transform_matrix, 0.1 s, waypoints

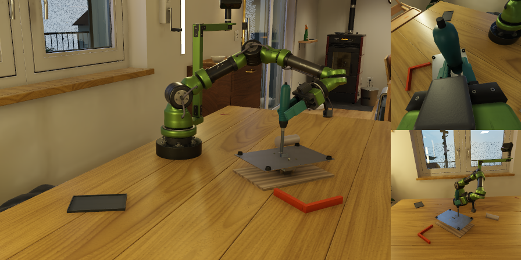R 390 -3 952, -58 -65 -48, -75 67 0, 30. Camera 716 -1305 1244, -43 87 -26, 90 45 1
matrix: -0.321 -0.746 -0.584 0.390 -0.362 0.666 -0.652 -0.003 0.875 0.002 -0.484 0.952; gripper: 0.030

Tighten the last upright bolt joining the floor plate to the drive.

matrix: -0.328 -0.748 -0.576 0.389 -0.363 0.663 -0.655 -0.003 0.872 -0.006 -0.489 0.949; gripper: 0.000
